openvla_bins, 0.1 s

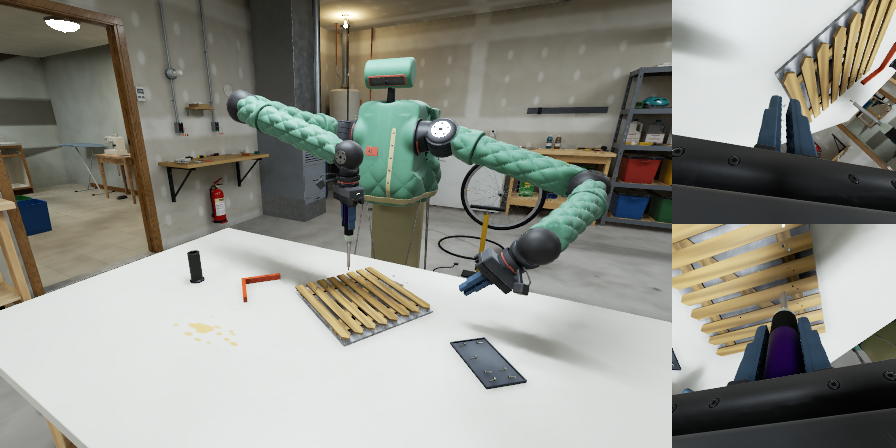R 38 0 1010, 1 95 31, -45 -27 85, 30. L 349 174 874, -60 59 54, -75 -66 -12, 7. Base. Camera 539, 0 -95 -31

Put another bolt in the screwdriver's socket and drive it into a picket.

119 135 130 128 128 128 45 129 133 117 138 111 103 23 128 128 128
